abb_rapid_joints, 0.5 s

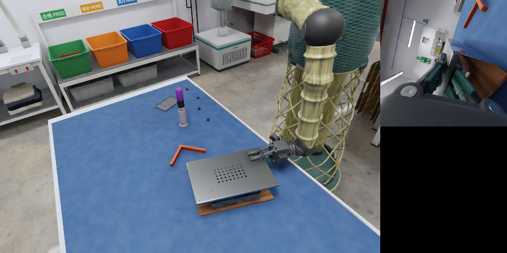R joints 98 -14 6 101 -109 -96 90, 707 -249 93, 56 -83 2, -1 -3 -100, 0. Torso joints 745. Base. Camera 1439 -154 831, -71 -35 -61, -38 92 -9
MoveAbsJ [98.2,-14.0,5.9,100.8,-109.1,-95.9,90.2], vmax, fine, tool0;
g_MoveTo 0.2;
Set_torso [744.7];
Set_base [0.0,0.0,0.0];

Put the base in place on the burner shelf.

MoveAbsJ [97.8,-14.2,5.5,100.4,-109.1,-96.0,89.6], vmax, fine, tool0;
g_MoveTo 0.3;
Set_base [-0.1,0.0,0.0];
